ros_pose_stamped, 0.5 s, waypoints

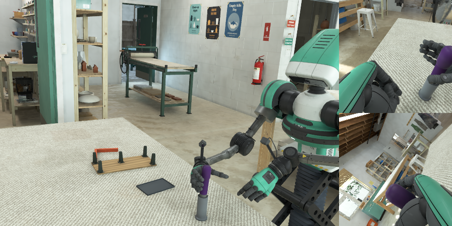R 642 65 182, -9 99 11, 99 8 8, 96, tips 16 -12 123, 21 105 124, 4 106 125, -13 106 121, -27 101 104. L 561 125 136, 32 -55 -77, -87 -50 0, 0, tips 21 -44 81, 17 -48 125, 6 -43 74, -10 -40 66, -22 -39 60. Base. Camera 1304 877 686, -48 -84 -25, -87 49 5
right_pose: {position: {x: 0.6422, y: 0.0649, z: 0.1816}, orientation: {x: -0.429, y: -0.512, z: -0.524, w: 0.529}}
right_gripper: {position: 0.0960}
right_thumb: {thumb_x: 0.0156, thumb_y: -0.0119, thumb_z: 0.1228}
right_index: {index_x: 0.0211, index_y: 0.1051, index_z: 0.1241}
right_middle: {middle_x: 0.0041, middle_y: 0.1062, middle_z: 0.1252}
right_ring: {ring_x: -0.0125, ring_y: 0.1064, ring_z: 0.1215}
right_little: {little_x: -0.0274, little_y: 0.1013, little_z: 0.1039}
left_pose: {position: {x: 0.5605, y: 0.1248, z: 0.1361}, orientation: {x: 0.813, y: -0.472, z: 0.295, w: 0.170}}
left_gripper: {position: 0.0000}
left_thumb: {thumb_x: 0.0206, thumb_y: -0.0439, thumb_z: 0.0805}
left_index: {index_x: 0.0172, index_y: -0.0479, index_z: 0.1246}
left_middle: {middle_x: 0.0057, middle_y: -0.0435, middle_z: 0.0739}
left_ring: {ring_x: -0.0096, ring_y: -0.0399, ring_z: 0.0660}
left_little: {little_x: -0.0222, little_y: -0.0392, little_z: 0.0598}
base: {forward: 0.0000, left: 0.0000, turn_left: 0.000}

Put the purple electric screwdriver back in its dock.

right_pose: {position: {x: 0.6507, y: -0.0178, z: 0.1927}, orientation: {x: -0.428, y: -0.511, z: -0.524, w: 0.529}}
right_gripper: {position: 0.0957}
right_thumb: {thumb_x: 0.0156, thumb_y: -0.0120, thumb_z: 0.1228}
right_index: {index_x: 0.0212, index_y: 0.1059, index_z: 0.1239}
right_middle: {middle_x: 0.0042, middle_y: 0.1060, middle_z: 0.1250}
right_ring: {ring_x: -0.0125, ring_y: 0.1066, ring_z: 0.1214}
right_little: {little_x: -0.0279, little_y: 0.1041, little_z: 0.1026}
left_pose: {position: {x: 0.5605, y: 0.1246, z: 0.1361}, orientation: {x: 0.814, y: -0.472, z: 0.294, w: 0.169}}
left_thumb: {thumb_x: 0.0206, thumb_y: -0.0440, thumb_z: 0.0806}
left_index: {index_x: 0.0167, index_y: -0.0485, index_z: 0.1245}
left_middle: {middle_x: 0.0057, middle_y: -0.0435, middle_z: 0.0740}
left_ring: {ring_x: -0.0096, ring_y: -0.0399, ring_z: 0.0661}
